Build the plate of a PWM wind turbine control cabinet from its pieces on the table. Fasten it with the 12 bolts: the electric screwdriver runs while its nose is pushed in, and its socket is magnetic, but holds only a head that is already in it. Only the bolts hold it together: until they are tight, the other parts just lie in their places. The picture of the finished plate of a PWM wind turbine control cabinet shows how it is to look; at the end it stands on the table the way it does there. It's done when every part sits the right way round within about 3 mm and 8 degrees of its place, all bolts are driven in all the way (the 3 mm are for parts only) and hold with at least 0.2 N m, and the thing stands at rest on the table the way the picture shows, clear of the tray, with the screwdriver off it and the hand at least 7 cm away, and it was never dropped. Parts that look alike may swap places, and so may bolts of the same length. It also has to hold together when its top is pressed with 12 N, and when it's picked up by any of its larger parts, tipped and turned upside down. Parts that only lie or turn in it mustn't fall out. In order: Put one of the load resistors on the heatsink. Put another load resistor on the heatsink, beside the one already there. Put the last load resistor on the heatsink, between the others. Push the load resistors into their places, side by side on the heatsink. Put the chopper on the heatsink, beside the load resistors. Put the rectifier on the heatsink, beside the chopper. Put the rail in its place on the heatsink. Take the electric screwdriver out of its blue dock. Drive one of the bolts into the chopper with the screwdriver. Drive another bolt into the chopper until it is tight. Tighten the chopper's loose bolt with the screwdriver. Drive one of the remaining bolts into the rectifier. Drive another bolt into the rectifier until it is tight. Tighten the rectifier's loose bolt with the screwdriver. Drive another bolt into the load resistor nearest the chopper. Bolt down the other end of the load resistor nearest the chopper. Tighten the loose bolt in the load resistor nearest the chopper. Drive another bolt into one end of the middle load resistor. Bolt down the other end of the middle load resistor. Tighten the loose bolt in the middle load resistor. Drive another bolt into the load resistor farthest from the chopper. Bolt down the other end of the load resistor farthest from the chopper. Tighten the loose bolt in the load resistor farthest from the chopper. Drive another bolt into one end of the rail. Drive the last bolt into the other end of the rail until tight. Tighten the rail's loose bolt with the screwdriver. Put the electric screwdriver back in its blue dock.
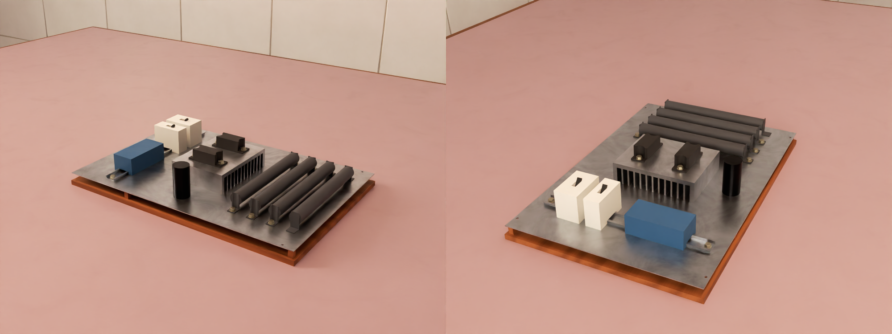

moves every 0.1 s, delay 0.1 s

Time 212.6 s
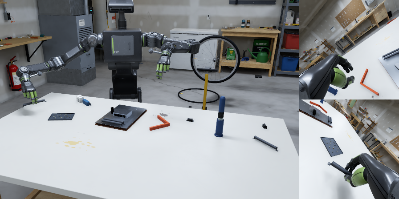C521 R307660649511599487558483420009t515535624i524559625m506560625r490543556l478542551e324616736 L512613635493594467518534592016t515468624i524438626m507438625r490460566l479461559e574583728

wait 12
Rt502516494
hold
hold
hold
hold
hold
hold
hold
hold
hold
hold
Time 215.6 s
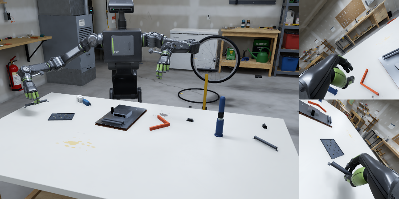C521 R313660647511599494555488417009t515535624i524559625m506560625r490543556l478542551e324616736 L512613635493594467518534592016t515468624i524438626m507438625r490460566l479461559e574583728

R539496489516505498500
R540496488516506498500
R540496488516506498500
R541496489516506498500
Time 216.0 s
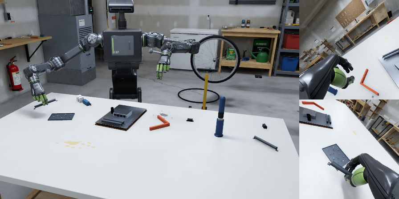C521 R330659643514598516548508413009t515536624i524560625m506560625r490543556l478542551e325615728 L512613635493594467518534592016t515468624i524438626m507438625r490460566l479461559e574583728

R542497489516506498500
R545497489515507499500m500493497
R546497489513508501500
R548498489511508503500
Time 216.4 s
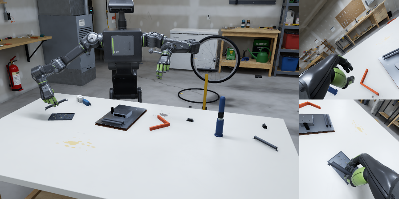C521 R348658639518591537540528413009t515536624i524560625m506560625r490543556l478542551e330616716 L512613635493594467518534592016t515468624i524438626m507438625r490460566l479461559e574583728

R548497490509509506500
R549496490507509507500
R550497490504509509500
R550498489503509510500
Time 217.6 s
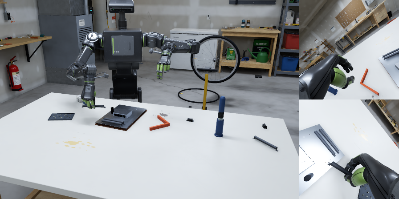C521 R412656625503594534488534407009t515536624i524560625m506560625r490543556l478542551e366622689 L512613635493594467518534592016t515468624i524438626m507438625r490460566l479461559e574583729

R536498495485507504500
R536498496485507504500
R537498496484507503500
R536499496484507503500e527502498
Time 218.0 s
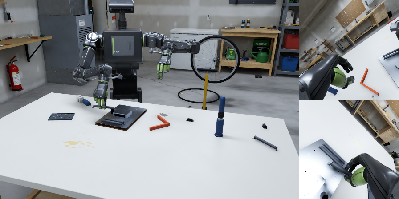C521 R429656621500599511476511404009t515536624i524560625m506560625r490543556l478542551e377625688 L512613635493594467518534592016t515468624i524438626m507438625r490460566l479461559e574583729

R534502495485507503500
R532504495486507503500
R525508497489505503500t503516495
R518509498492504502500
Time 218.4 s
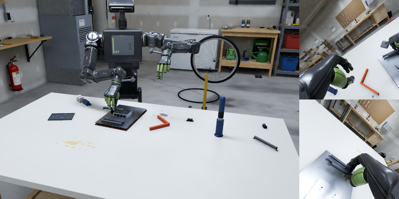C521 R444658618496599490466489407009t515536624i524559625m506560625r490543556l478542551e389626688 L512613635493594467518534592016t515468624i524438626m507438625r490460566l479461559e574583729

R509511499495502501500
R504512500497501500500t502516494
R500507501
hold
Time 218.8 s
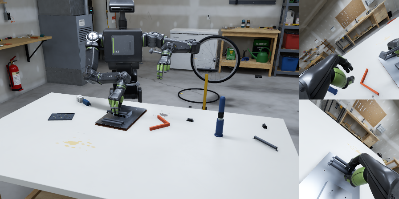C521 R448663617494598484463483409009t515536624i524560625m506560625r490543556l478542551e395628689 L512613635493594467518534592016t515468624i524438626m507438625r490460566l479461559e574583728

hold
hold
R499499501
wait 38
R499502501500500501500
R498511501501501503500
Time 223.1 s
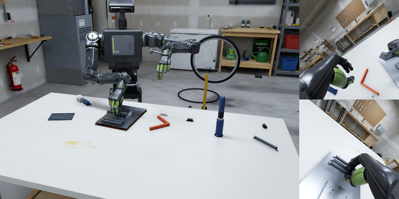C521 R448663617494598484463483409009t515536624i524560625m506560625r490543556l478542551e395628689 L512613635493594467518534592016t515468624i524438626m507438625r490460566l479461559e574583728

R498516501501502503500
R499514501
R500509502
R499505502
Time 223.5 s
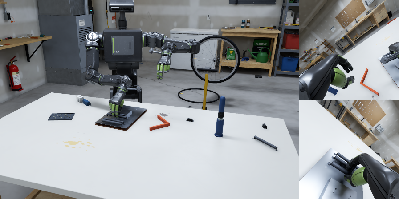C521 R447669617490598485462482409009t515536624i524560625m506560625r490543556l478542551e397629690 L512613635493594467518534592016t515468624i524438626m507438625r490460566l479461559e574583728

R499502501
R499502500
R500502500
hold
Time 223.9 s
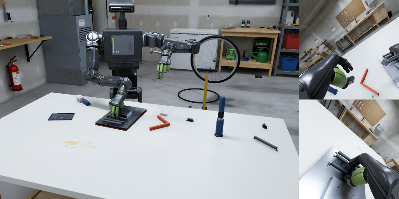C521 R447672617490598485462482409009t515536624i524560625m506560625r490543556l478542551e397629691 L512613635493594467518534592016t515468624i524438626m507438625r490460566l479461559e574583728

Rm500493497
hold
Rm500495498
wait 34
Rt501511496i499494498
Rt500505498i500498499m500498499
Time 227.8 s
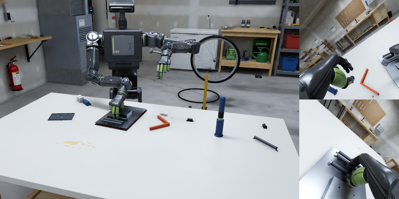C521 R447672617490598485462482409004t516539623i524557625m506558624r490543555l479542551e398629691 L512613635493594467518534592016t515468624i524438626m507438625r490460566l479461559e574583728

Rt500499500i500501500m500501500
Rt500497500i500503500m500503500
Rt500498500
hold
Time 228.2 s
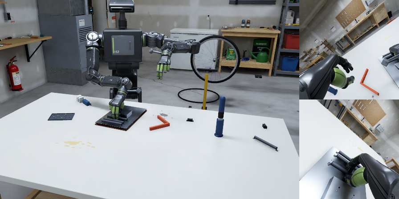C521 R447672617490598485462482409008t515536623i524560625m507560624r490543555l479542551e398629691 L512613635493594467518534592016t515468624i524438626m507438625r490460566l479461559e574583728

Rm500499500
R499497501t500498500m500500501r500498504l500499503e498498496
R499493501i500501500
R499491501l500499503
R500490501t500498501r500500503l500499503
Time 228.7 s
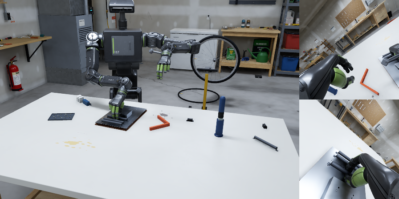C521 R447671617490598485462482409011t515535623i524561625m507561625r490541559l479541554e397629690 L512613635493594467518534592016t515468624i524438626m507438625r490460566l479461559e574583728

R499488501t500498501m500501500r500499505l500499504
R499484501t500498501r500499505
R499481501r500500504l500499503
R499481501t500499500r500500502
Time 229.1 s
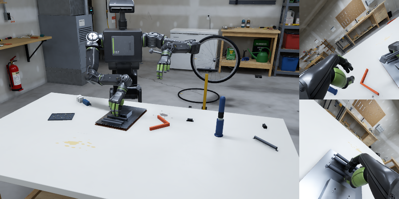C521 R447666617491598485462482409014t515532624i524562625m507562625r490540564l479539558e397628689 L512613635493594467518534592016t515468624i524438626m507438625r490460566l479461559e574583728

R499487501i500501501l500500501
hold
hold
hold
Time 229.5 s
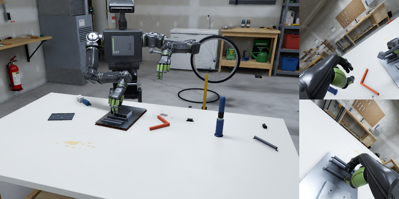C521 R447661617490598485462482409016t515531624i524563626m507562625r490540566l479539559e396627688 L512613635493594467518534592016t515468624i524438626m507438625r490460566l479461559e574583728

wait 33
Rt500495501i500506501m499497498
Rt500482503i498520503m498486486
Rt500469502i497533501m499480467
Rt500467499i494533497m501489460
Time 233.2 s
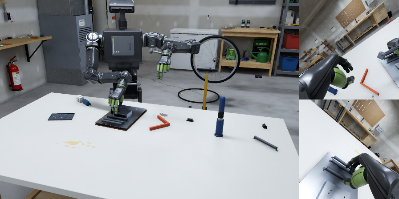C521 R447661617490598485462482409029t515520627i523577629m505551615r490540566l479539559e396627688 L512613635493594467518534592016t515468624i524438626m507438625r490460566l479461559e574583728

Rt500474496i494522495m501498469
Ri495510496m501500484
Rm500499493
hold
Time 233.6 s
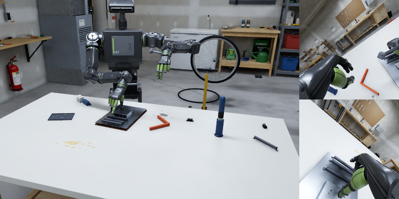C521 R447661617490598485462482409069t515489623i516603625m506544577r490540566l479539559e396627688 L512613635493594467518534592016t515468624i524438626m507438625r490460566l479461559e574583728

hold
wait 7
R499496500500497500500
R499493500501493500500
R499493500501489500500
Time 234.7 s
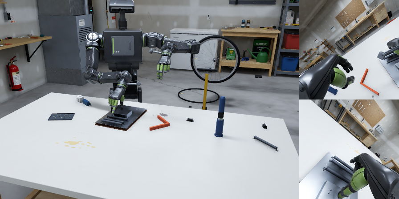C521 R447661617491598485464482409069t515488623i516601625m506543575r490540566l479539559e396627688 L512613635493594467518534592016t515468624i524438626m507438625r490460566l479461559e574583728

R498495499502486500500
R498498499502484501500
R497498499502482501500
R498499500502482500500e480495498
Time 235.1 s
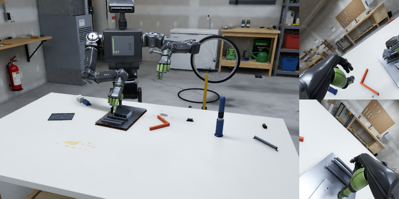C521 R447659617493599486482485403069t515488623i516601625m506543575r490540566l479539559e390626687 L512613635493594467518534592016t515468624i524438626m507438625r490460566l479461559e574583728

R498499499502482500500
R498500499502482500500
R498500500502482500500
R498499500502482500500
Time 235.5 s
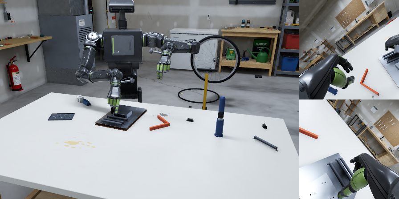C521 R447659616495599487510488401069t515488623i516601625m506543575r490540566l479539559e382625687 L512613635493594467518534592016t515468624i524438626m507438625r490460566l479461559e574583728

R498499499503482500500
R498500499503482500500
R498500499502482500500
R499500500502482500500
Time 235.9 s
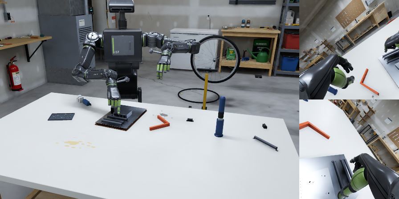C521 R446660616498600490537492407069t515488623i516601625m506543575r490540566l479539559e376622686 L512613635493594467518534592016t515468624i524438626m507438625r490460566l479461559e574583729

R498500500503483500500
R498500499503482500500
R498500499502482500500
R498500499502482500500
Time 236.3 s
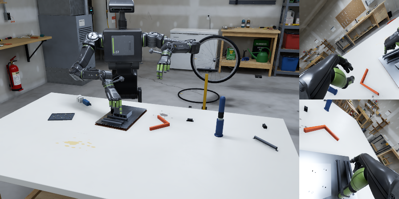C521 R446660615499600494560496420069t515488623i516601625m506543575r490540566l479539559e372619684 L512613635493594467518534592016t515468624i524438626m507438625r490460566l479461559e574583729

R499499499502482500500
R499500499502482500500
R499501500502482500500
R498501500502483500500
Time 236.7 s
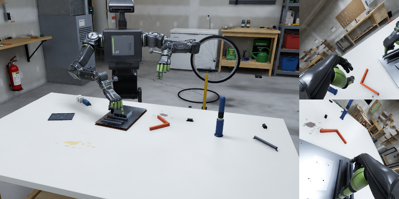C521 R445661614500600497579498439069t515488623i516601625m506543575r490540566l479539559e372615682 L512613635493594467518534592016t515468624i524438626m507438625r490460566l479461560e574583729

R498502500502485500500
R499504500502488500500
R499506500501491500500
R499505500500494500500
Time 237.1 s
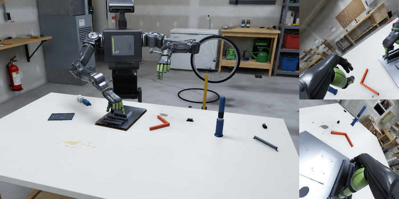C521 R445662614500600500591500459069t515488623i516601625m506543575r490540566l479539559e376613680 L512613635493594467518534592016t515468624i524438626m507438625r490460566l479461559e574583729

hold
hold
hold
hold
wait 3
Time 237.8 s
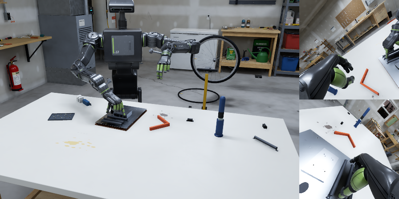C521 R445664613500600500593500463069t515488623i516601625m506543575r490540566l479539559e377613679 L512613635493594467518534592016t515468624i524438626m507438625r490460566l479461559e574583729

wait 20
R498502501
R498509501500499500500
R498513501500498500500
R499510501
R499506501
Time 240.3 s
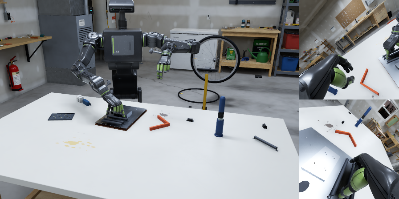C521 R445667613500600500594500465069t515488623i516601625m506543575r490540566l479539559e378614680 L512613635493594467518534592016t515468624i524438626m507438625r490460566l479461559e574583729

R499504501
R499503501
R500501503
R501500505
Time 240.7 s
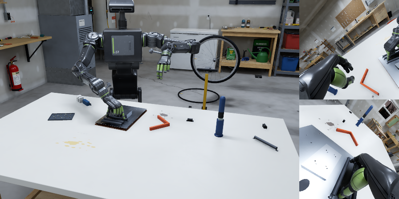C521 R445670613500600500594500465069t515488623i516601625m506543575r490540566l479539559e379615680 L512613635493594467518534592016t515468624i524438626m507438625r490460566l479461559e574583729

R501500507e497499500
R501501508i500505498
R502501508
R502501509t501500500
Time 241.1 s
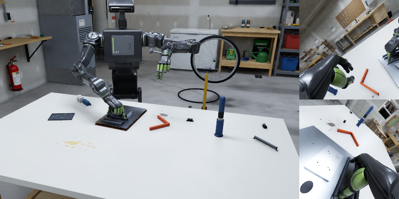C521 R445670615500600500594500465070t514488623i515602625m506543575r490540566l479539559e377615681 L512613635493594467518534592016t515468624i524438626m507438625r490460566l479461560e574583729

R502502509
R501501508
R501501508500500500500
R501500507
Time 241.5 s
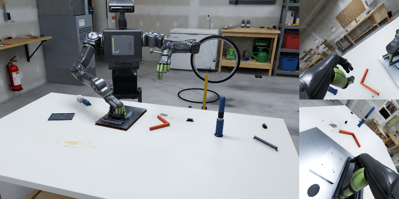C521 R447671619500600500594500465070t514488623i515602625m506543575r490540566l479539559e376617682 L512613635493594467518534592016t515468624i524438626m507438625r490460566l479461560e574583729

R501500505i500505498
R501499503
hold
R499497501
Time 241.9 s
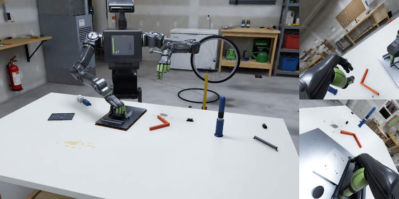C521 R447672620500600500594500465070t515488623i515603625m506543575r490540566l479539559e375617683 L512613635493594467518534592016t515468624i524438626m507438625r490460566l479461560e574583729

R498495500i500504499
R499492500
R499489501i500502499
R499486500
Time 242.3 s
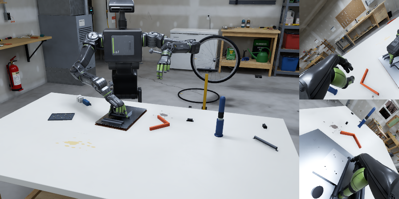C521 R447670620500600500594500465072t515488623i515606624m506543575r490540566l479539559e375617682 L512613635493594467518534592016t515468624i524438626m507438625r490460566l479461560e574583729

R499484500
R500485500
hold
hold
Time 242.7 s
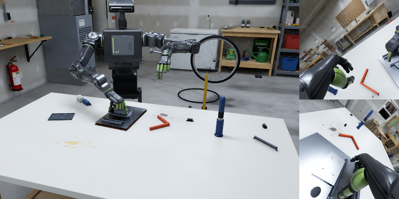C521 R447664620500600500594500465071t515488623i515606623m506543575r490540566l479539559e374615681 L512613635493594467518534592016t515468624i524438626m507438625r490460566l479461560e574583729

hold
R499499501
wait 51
R499498501
R499490501
R499483501
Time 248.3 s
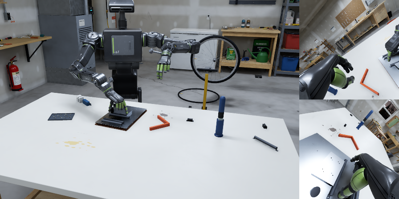C521 R447664620500600500594500465072t515488623i515606623m506543575r490540566l479539559e374615681 L512613635493594467518534592016t515468624i524438626m507438625r490460566l479461560e574583729

R499485501
hold
hold
hold
